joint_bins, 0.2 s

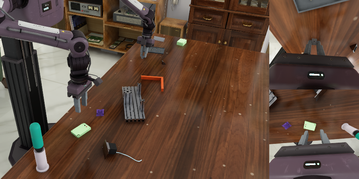R joints 94 59 -111 102 -72 -2 -47, 456 -299 173, 0 -1 -100, 0 -100 1, 41. L joints 70 56 -127 40 -43 44 -5, 426 562 19, -3 -26 -97, 99 -10 0, 17. Torso joints 801. Base. Camera 975 -1108 873, -28 79 -54, 93 36 4

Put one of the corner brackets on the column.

127 131 131 129 131 132 131 69 134 132 128 135 124 125 126 0 128 128 128 128
